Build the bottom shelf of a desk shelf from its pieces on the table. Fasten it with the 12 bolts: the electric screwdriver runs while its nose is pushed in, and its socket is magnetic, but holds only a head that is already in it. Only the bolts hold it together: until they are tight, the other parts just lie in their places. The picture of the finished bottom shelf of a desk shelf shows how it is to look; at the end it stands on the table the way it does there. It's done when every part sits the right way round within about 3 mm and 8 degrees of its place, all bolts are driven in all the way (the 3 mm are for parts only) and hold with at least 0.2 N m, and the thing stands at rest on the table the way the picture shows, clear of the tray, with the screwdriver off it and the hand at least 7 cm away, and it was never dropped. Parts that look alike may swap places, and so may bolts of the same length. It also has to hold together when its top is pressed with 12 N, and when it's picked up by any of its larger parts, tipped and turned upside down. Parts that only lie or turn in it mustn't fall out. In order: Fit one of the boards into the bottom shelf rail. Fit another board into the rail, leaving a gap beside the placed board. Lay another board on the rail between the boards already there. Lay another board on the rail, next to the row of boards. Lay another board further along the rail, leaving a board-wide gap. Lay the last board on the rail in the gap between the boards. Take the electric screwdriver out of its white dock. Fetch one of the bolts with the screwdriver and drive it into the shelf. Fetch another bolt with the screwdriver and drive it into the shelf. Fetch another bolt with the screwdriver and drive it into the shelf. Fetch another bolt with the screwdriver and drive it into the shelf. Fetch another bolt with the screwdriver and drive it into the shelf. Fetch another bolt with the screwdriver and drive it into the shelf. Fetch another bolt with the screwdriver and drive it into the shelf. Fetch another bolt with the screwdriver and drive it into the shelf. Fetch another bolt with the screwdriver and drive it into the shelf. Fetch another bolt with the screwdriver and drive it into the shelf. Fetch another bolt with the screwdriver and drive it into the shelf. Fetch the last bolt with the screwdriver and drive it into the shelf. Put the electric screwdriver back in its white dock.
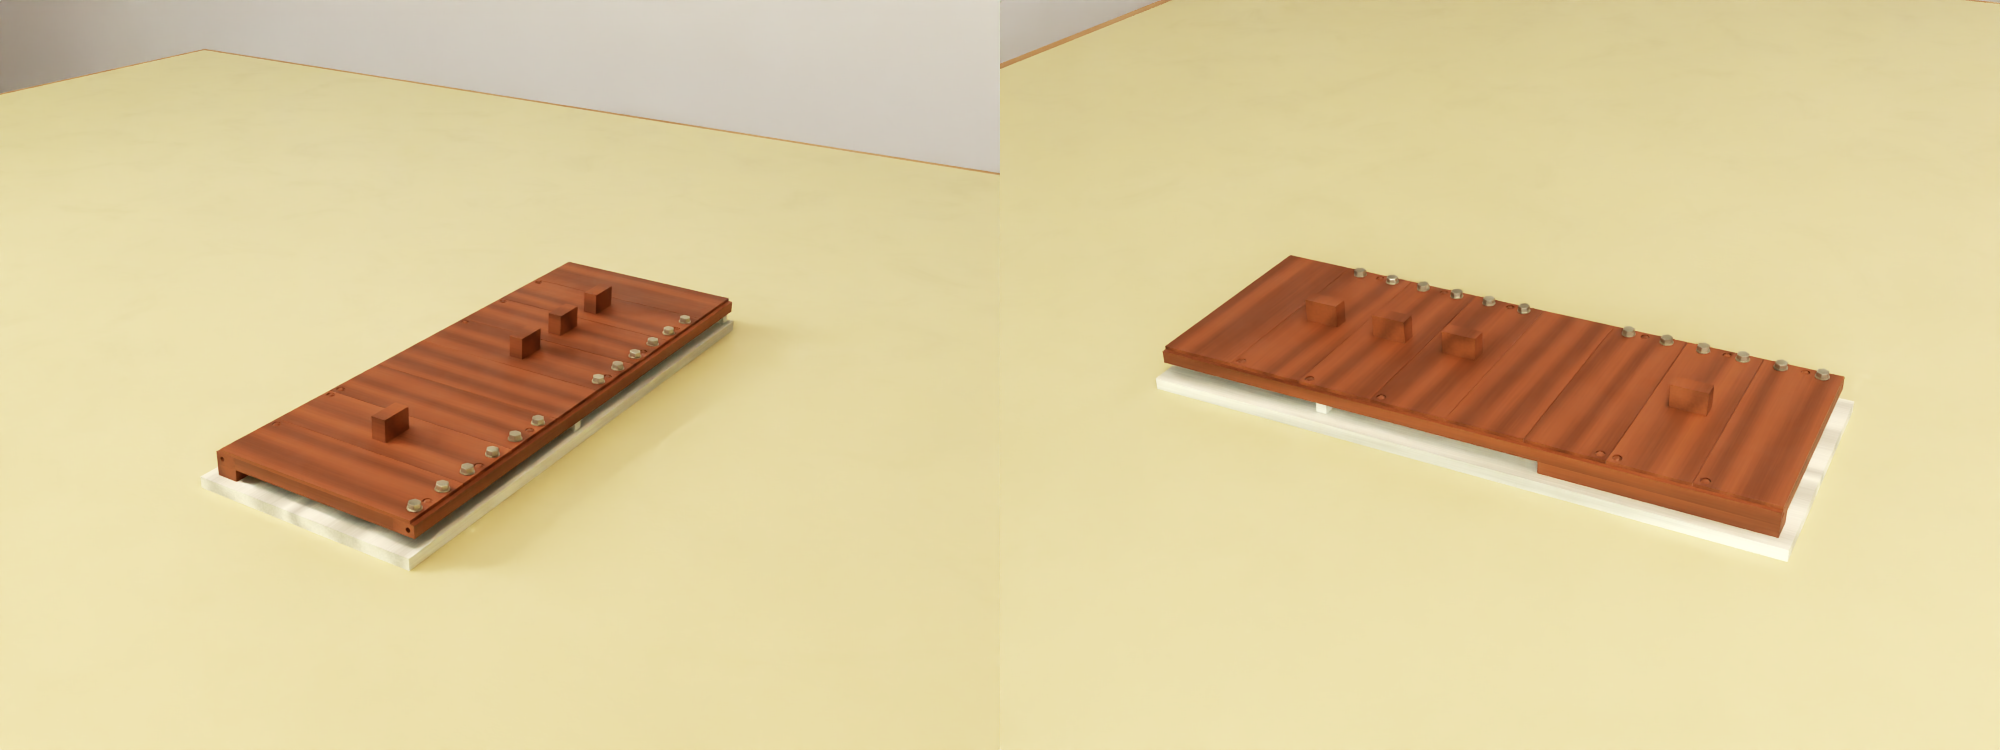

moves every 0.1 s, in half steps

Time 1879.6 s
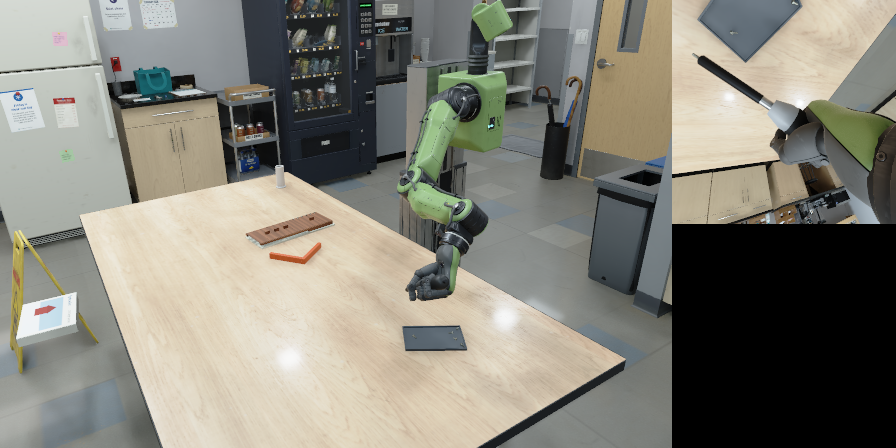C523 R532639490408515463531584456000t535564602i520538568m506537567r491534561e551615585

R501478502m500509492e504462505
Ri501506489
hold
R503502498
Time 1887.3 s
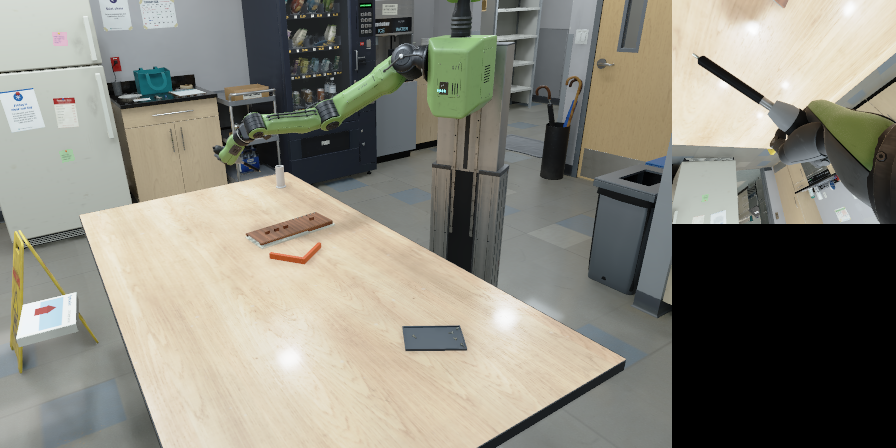C523 R389618708434514574464581453000t535564602i520538567m505537567r490534561e489588717

R480542480491474517500
R483542478489470516500r500510492
R487540477488470514500
R490538477488470514500i501506490
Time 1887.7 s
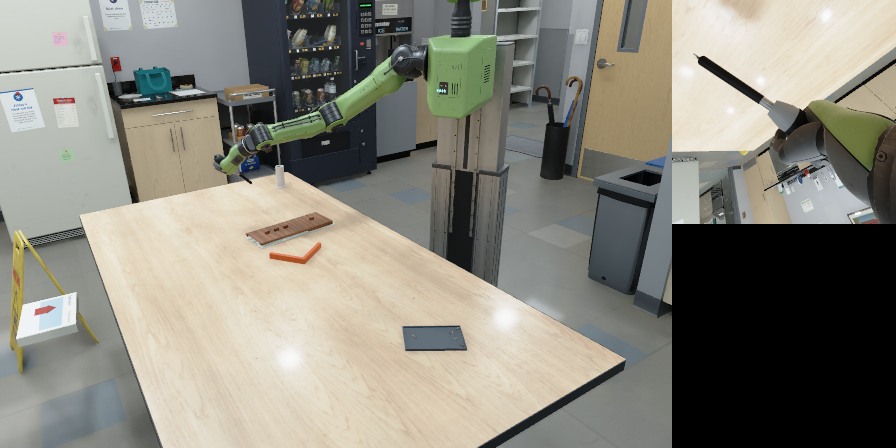C523 R385626704419509558466573441000t535564602i520538567m505537567r491534560e493591723

R496536478487470513500
R501536479486470511500
R506534478485470509500
R511532481486470508500
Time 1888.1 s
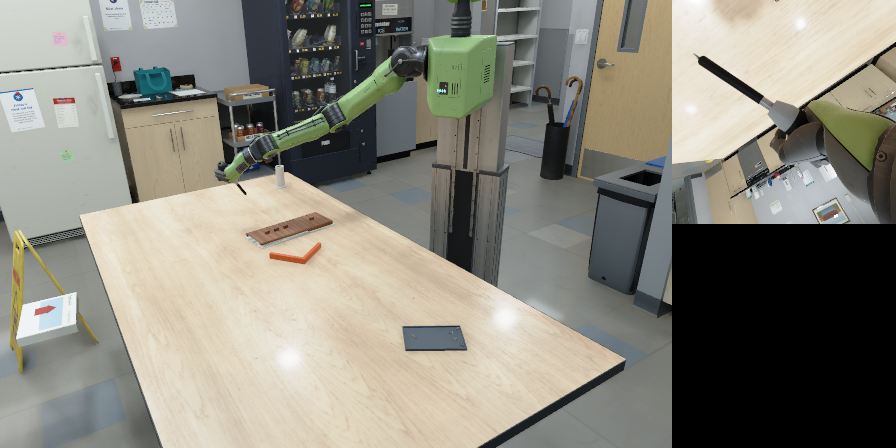C523 R384633699408506539474564428000t535564602i520538567m505537567r491534560e496593728

R516530482485470507500
R522528486484470505500m501510492
R526524485485470504500
R531522488484470502500
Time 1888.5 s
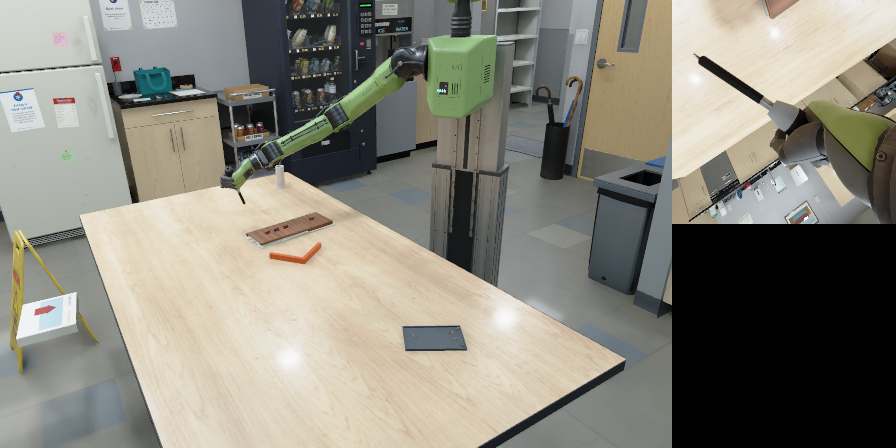C523 R386638695402505521486556418000t535564602i520538567m506537567r491534560e499594732

R534518489484470502500r499510493
R537514492484470499500
R538512493484470499500
R541512494482470499500
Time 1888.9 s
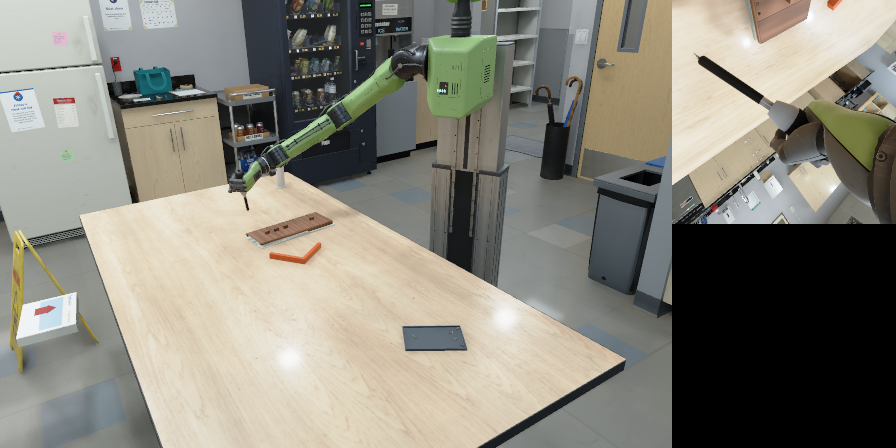C523 R394642692400505496506544410000t535564602i520538567m506537567r491535560e501594737

R545510493480470498500m499510492
R549508495482470496500
R552504495482470496500
R553502497481470495500
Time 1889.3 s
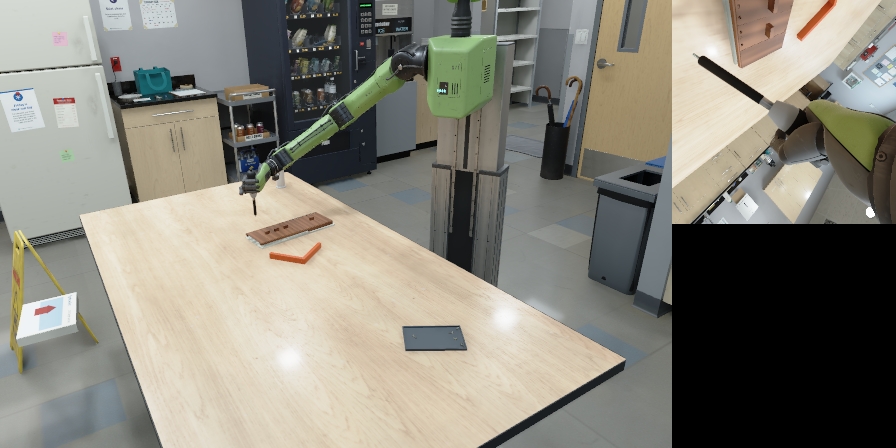C523 R404644690404506474527531409000t535564602i520538567m505537567r491535561e503593741

R556500500479470493500
R558498500481470492500i501507491
R562496502480472490500
R565494502480470490500
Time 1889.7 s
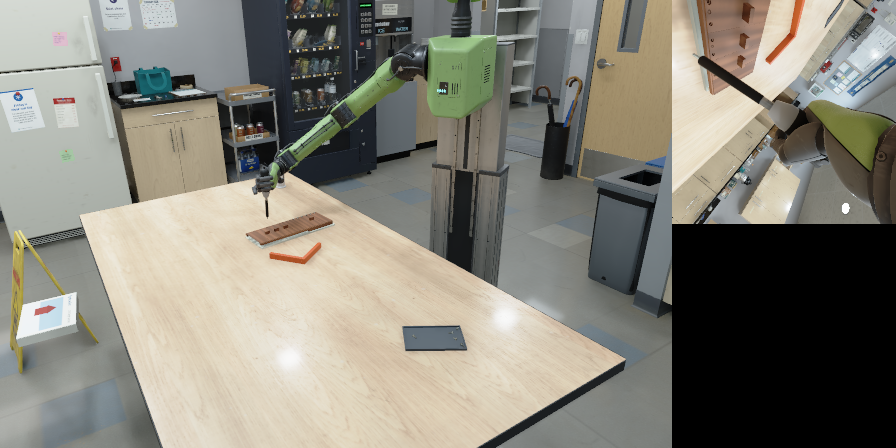C523 R417644690412506453547515413000t535564602i520538567m505537567r491535561e505593744

R564492504480472490500
R554492504483478491500
R538494503487484493500
R520496502
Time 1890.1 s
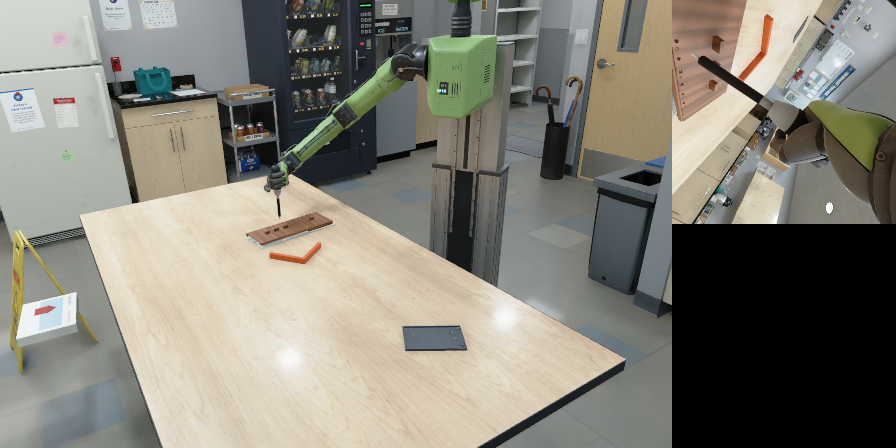C523 R427643690420504441560503420000t535564602i520538567m505537567r491535561e507594746

hold
hold
R502498499m500510492r498509493
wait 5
Rr500509492
Rm501510493
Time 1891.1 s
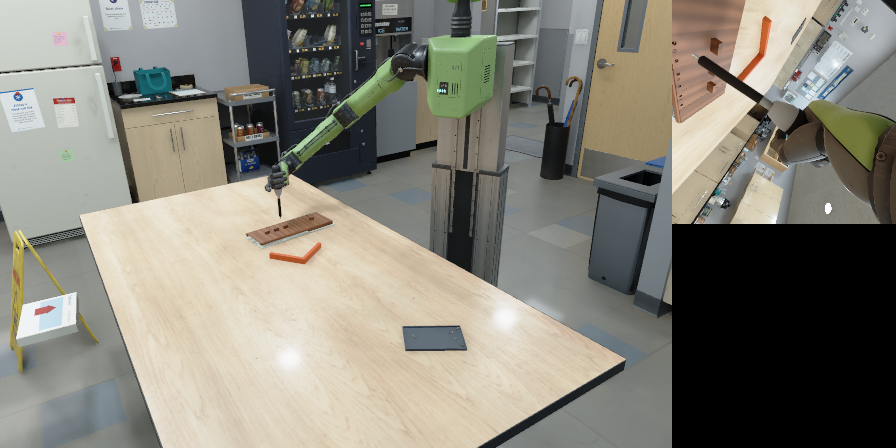C523 R427643690420504440560503420000t535564602i520538567m505537567r490534560e507594746

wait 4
Rm500509492
hold
hold
Rm499510492r499510493
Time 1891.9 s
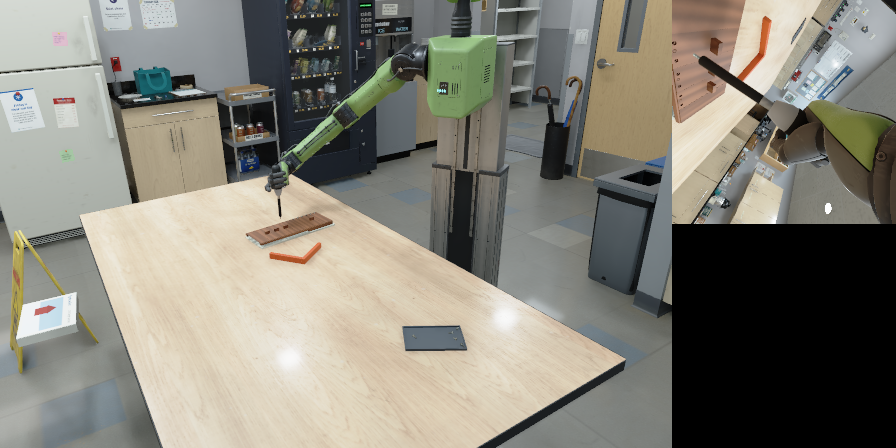C523 R427643690420504440560503420000t535564602i520538567m506537567r491534560e507594746

hold
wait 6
Ri500506490
hold
hold
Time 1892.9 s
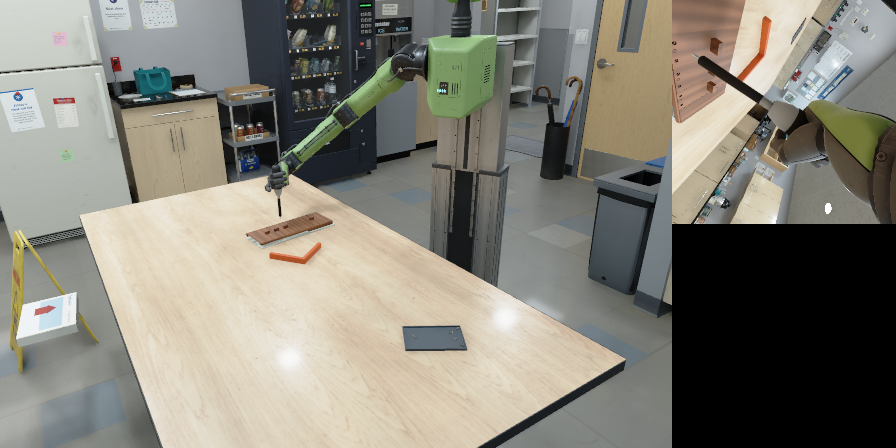C523 R427643690420504440560503420000t535564602i520538567m505537567r491535561e507594746

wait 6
Rm501510492
hold
Ri501507491
hold
hold
hold
hold
Rm499510492
hold
hold
hold
hold
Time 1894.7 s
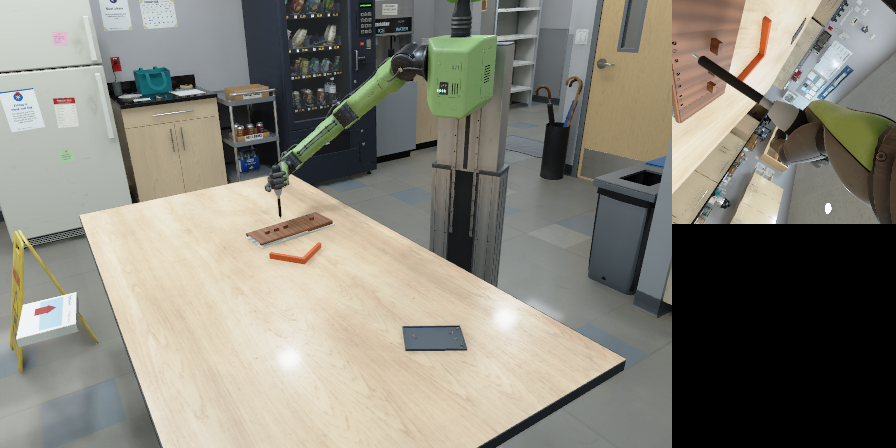C523 R427643690420504440560503420000t535564602i520538567m505537567r491535561e507594746

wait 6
Rr498509492
hold
Rm500510492
hold
hold
Rr500509492
Rm501510492
hold
hold
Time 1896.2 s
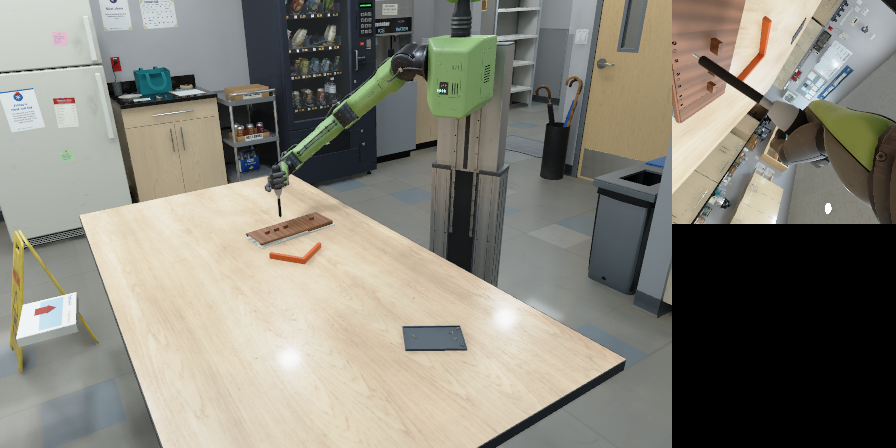C523 R427643690420504440560503420000t535564602i520538567m506537567r491534560e507594746

hold
hold
hold
Rm499510492r499510493
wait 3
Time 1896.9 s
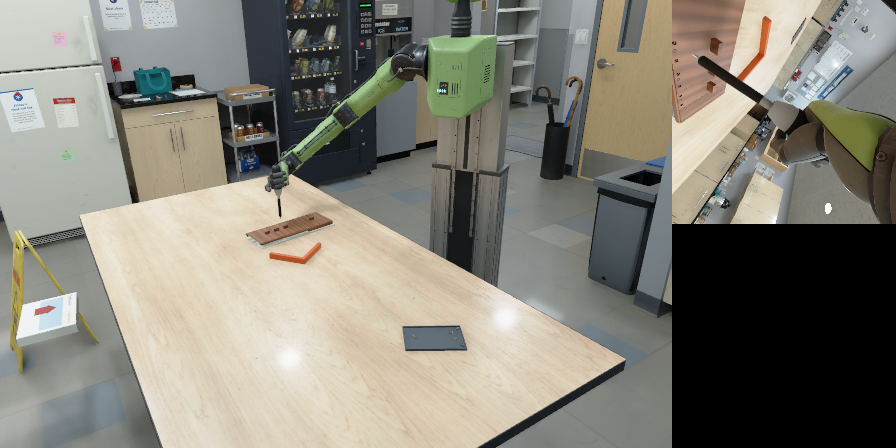C523 R427643690420504440560503420000t535564602i520538567m505537567r491535560e507594746

hold
hold
hold
Ri501506490
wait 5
R500504500503502500500
R500512500504506499500
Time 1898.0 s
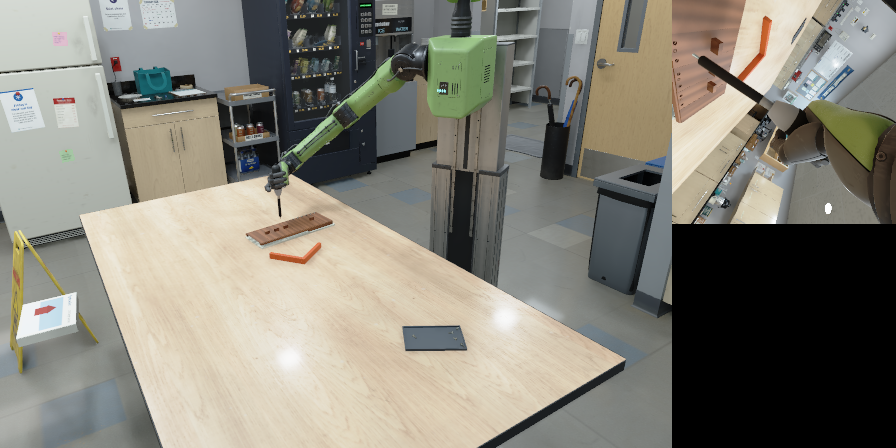C523 R427644690420504441560503420000t535564602i520538567m505537567r491535560e507594746

R500518500503508498500
R498518501502508499500m501510492
R498512501
hold
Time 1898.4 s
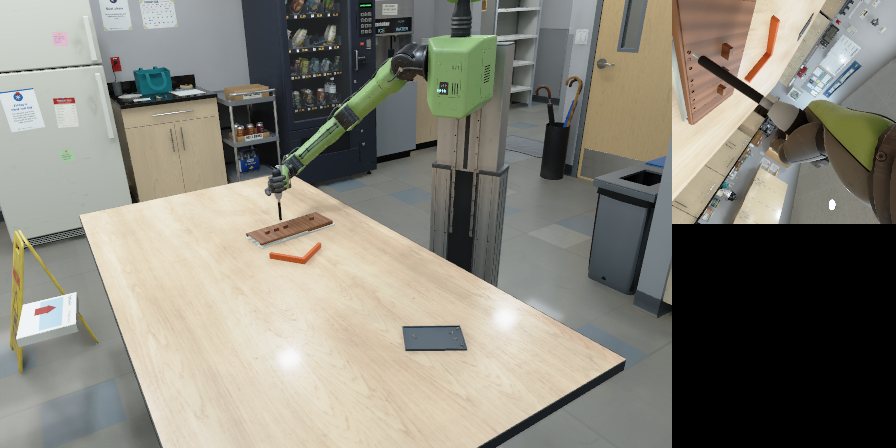C523 R427647690417505444556504417000t535564602i520538567m506537567r491535560e509596745

hold
R500498500i501507491
Rm500510493
hold
Rm499510492
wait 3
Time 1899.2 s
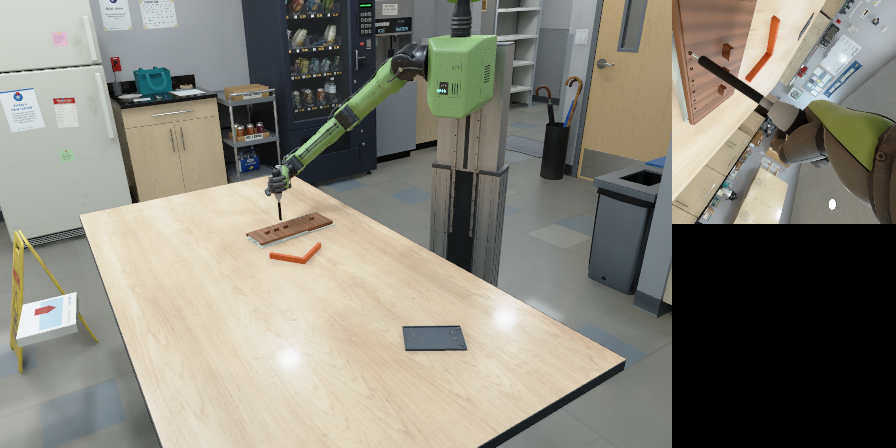C523 R427647690417505445556504417000t535564602i520538567m505537567r491535561e509596745

hold
hold
hold
hold
hold
hold
hold
hold
hold
hold
hold
Ri500506490
hold
hold
hold
Rm501510492
hold
Ri501507491
hold
hold
hold
hold
Rm499509492
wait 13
Rm500510493
hold
hold
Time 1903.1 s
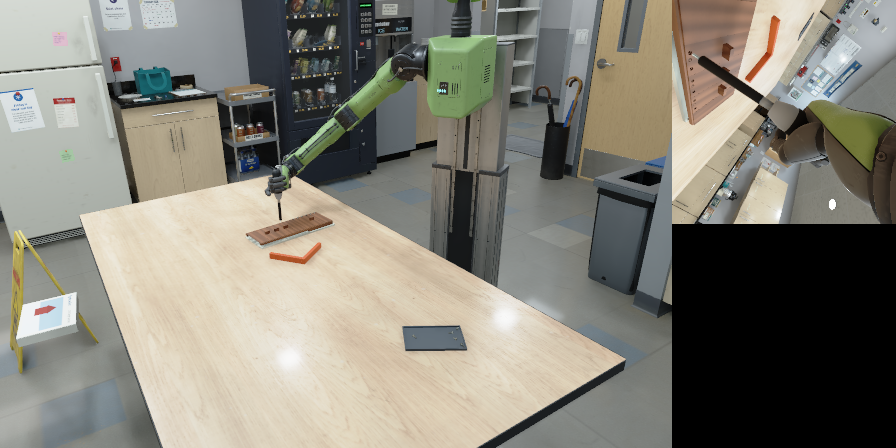C523 R427647690417505445556504417000t535564602i520538567m505537567r491535561e509596745

hold
hold
Rr498509492
hold
Rm501509492
Rr499509492
hold
hold
hold
Rm500510492
Rr500510492
hold
hold
Rm499510492
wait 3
Rr499510493
hold
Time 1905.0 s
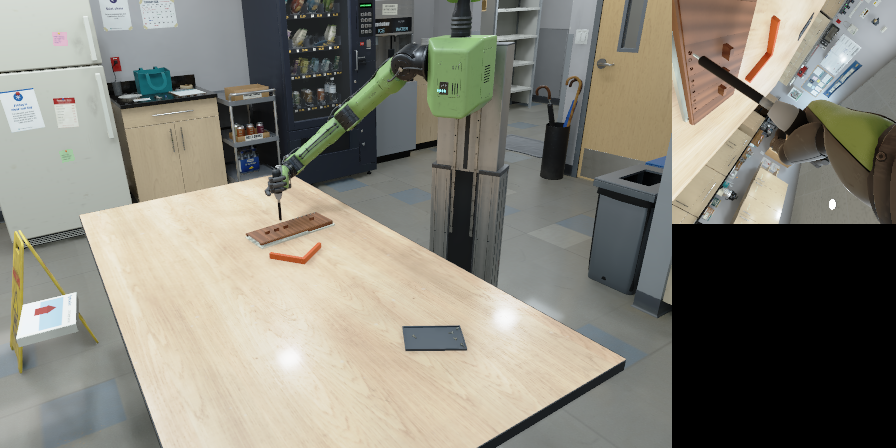C523 R427647690417505445556504417000t535564602i520538567m505537567r491535560e509596745

hold
R498502501500502500500
R498504501
R498504501499502498500
R498502501500502497500
